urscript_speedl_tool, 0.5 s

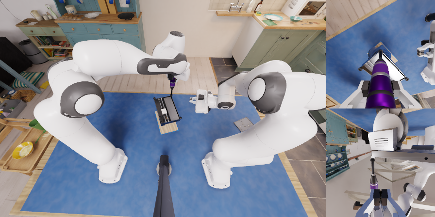R 209 679 527, -97 10 21, -21 -1 -98, 3. L 65 536 591, 0 100 1, 89 0 -46, 37. Camera 901, 0 83 55, 100 0 0

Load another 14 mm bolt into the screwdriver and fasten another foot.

speedl(in_tool([-0.004, 0.000, 0.010, 0.00, -0.01, 0.00]), a=5) # right
rq_move(236) # right
speedl(in_tool([0.000, 0.000, 0.003, 0.00, 0.00, 0.00]), a=5) # left
rq_move(255) # left
